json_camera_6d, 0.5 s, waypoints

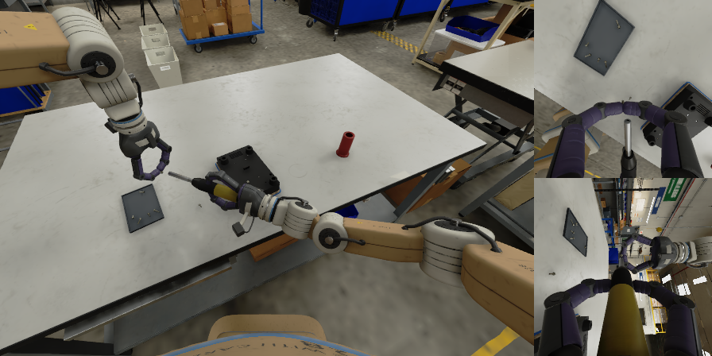R -147 18 528, -93 -31 21, 6 -68 -73, 23, tips 0 -21 129, 0 18 130. L -276 -13 560, 0 64 77, 37 -72 59, 0, tips 0 7 129, 0 -6 130. Base. Head 0 50. Camera 573, 0 -64 -77
{"right": {"position": [-0.147, 0.018, 0.528], "rotation": [-0.371, 0.669, -0.644, 0.056, -0.676, -0.734], "gripper": 0.023, "thumb": [0.000, -0.021, 0.129], "index": [0.000, 0.018, 0.130]}, "left": {"position": [-0.276, -0.013, 0.560], "rotation": [-0.930, -0.284, 0.232, 0.366, -0.717, 0.593], "gripper": 0.000, "thumb": [0.000, 0.007, 0.129], "index": [0.000, -0.006, 0.130]}, "base": [0.000, 0.000, 0.000], "head": [0.001, 0.873]}

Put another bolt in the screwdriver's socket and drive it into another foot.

{"right": {"position": [-0.146, 0.017, 0.534], "rotation": [-0.337, 0.548, -0.766, 0.122, -0.781, -0.612], "gripper": 0.008, "thumb": [0.000, -0.003, 0.117], "index": [0.000, -0.011, 0.110]}, "left": {"position": [-0.274, -0.012, 0.560], "rotation": [-0.930, -0.284, 0.232, 0.366, -0.717, 0.594], "gripper": 0.000, "thumb": [0.000, -0.002, 0.124], "index": [0.000, 0.012, 0.114]}, "base": [0.000, 0.000, 0.000], "head": [0.001, 0.873]}
